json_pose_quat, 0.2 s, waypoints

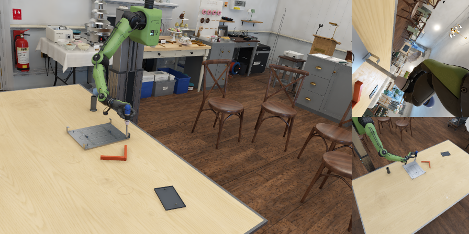R 483 -513 908, 85 -53 -9, 53 85 4, 25, tips 16 28 123, 23 69 125, 6 69 125, -10 43 56. Base. Camera 1656 -1620 1657, -55 73 -40, 75 65 15
{"arm": {"position": [0.483, -0.513, 0.908], "rotation": [0.651, 0.216, 0.707, -0.172], "gripper": 0.025, "thumb": [0.016, 0.028, 0.123], "index": [0.023, 0.069, 0.125], "middle": [0.006, 0.069, 0.125], "ring": [-0.010, 0.043, 0.056]}, "base": [0.000, 0.000, 0.000]}

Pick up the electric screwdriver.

{"arm": {"position": [0.481, -0.511, 0.908], "rotation": [0.657, 0.211, 0.704, -0.171], "gripper": 0.010, "thumb": [0.018, 0.053, 0.114], "index": [0.021, 0.056, 0.121], "middle": [0.006, 0.056, 0.120], "ring": [-0.010, 0.042, 0.056]}}
